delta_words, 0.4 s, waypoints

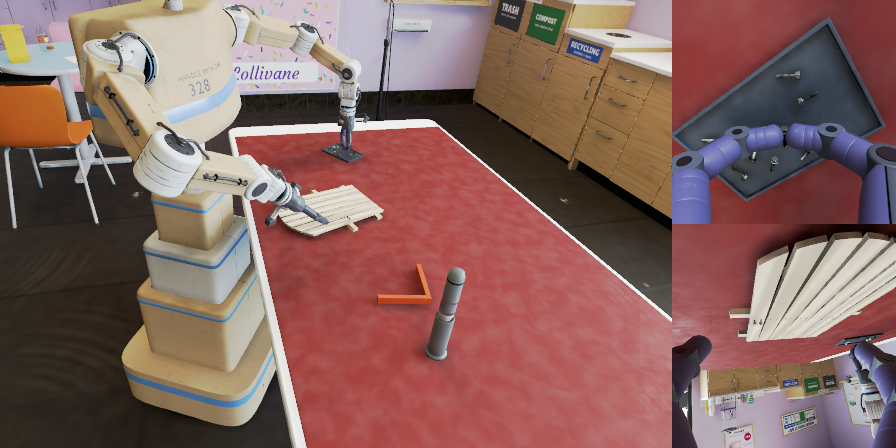R -36 652 1045, 42 65 64, -73 -18 66, 110, tips 0 -64 146, 0 63 147. L 81 740 1639, 1 100 -2, 25 -2 -97, 1, tips 0 9 130, 0 -8 131. Base. Camera 758, 3 56 83, 100 -6 0

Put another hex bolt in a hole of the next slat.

R right 0t500500500i500500500 L up 4 near 31 tipnear 5 ccw 18 tipright 1 close 1t500496498i500507496 B500500500
